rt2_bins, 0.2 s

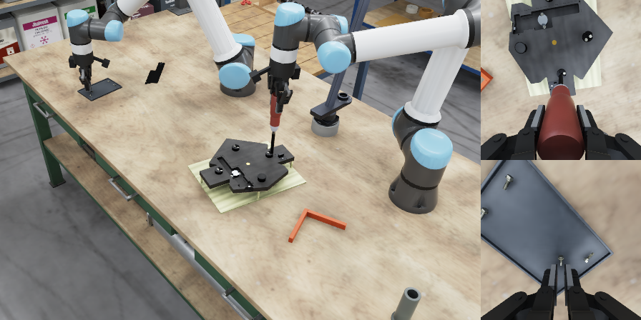R 556 -758 38, 2 -2 -100, 62 78 0, 8. L 316 29 264, 3 -2 -100, -37 -93 0, 36. Camera 1241 849 1063, -53 -55 -64, -74 67 4

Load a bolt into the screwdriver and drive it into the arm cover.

0 128 128 124 128 128 130 228 128 128 128 128 128 128 176
